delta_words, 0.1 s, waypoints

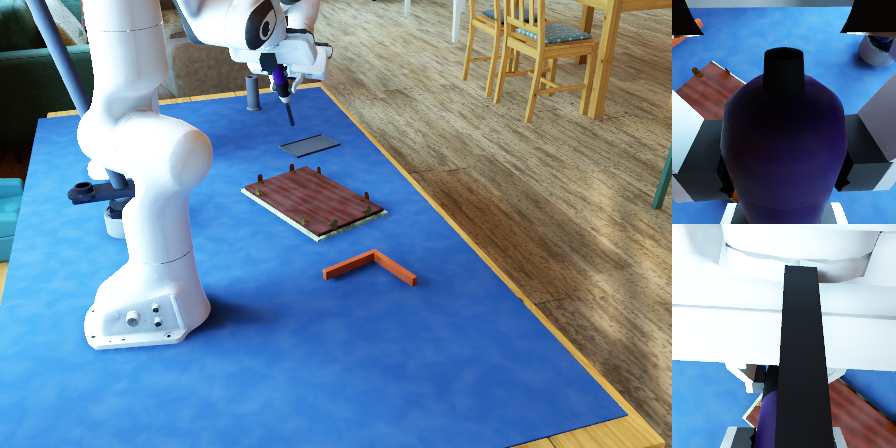R -145 469 1595, 11 89 45, 97 0 -22, 31. L -138 520 1625, -21 72 -66, -96 -2 28, 32. Camera 758, -1 49 87, 100 2 0

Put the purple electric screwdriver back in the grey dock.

R up 1 tipaway 0 open 14 L right 0 tipaway 0 close 30
